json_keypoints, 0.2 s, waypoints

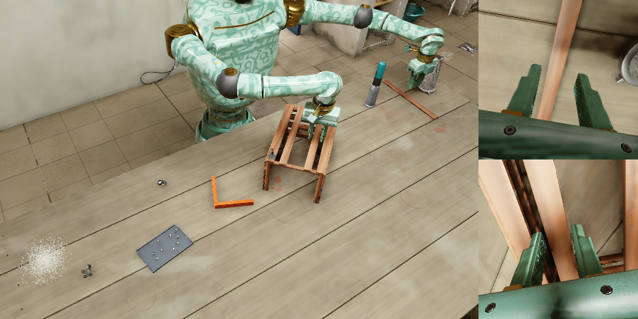R 585 10 159, 1 -1 -100, -77 -64 0, 30. L 488 651 81, 0 0 -100, 7 100 0, 38. Base. Camera 1259 -725 1038, -59 37 -72, 53 85 1
{"right": {"points": [584.5, 11.3, 278.9, 604.2, 25.8, 158.8, 566.3, -6.1, 159.0]}, "left": {"points": [488.2, 650.8, 200.7, 489.8, 679.4, 80.6, 485.7, 621.8, 80.7]}, "base": [0.0, 0.0, 0.000]}

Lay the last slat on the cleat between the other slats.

{"right": {"points": [582.8, -1.7, 296.8, 602.3, 14.4, 176.9, 564.3, -17.4, 176.7]}, "left": {"points": [487.9, 651.3, 173.4, 490.1, 680.1, 53.4, 485.1, 622.5, 53.4]}, "base": [-0.1, 0.1, 0.000]}
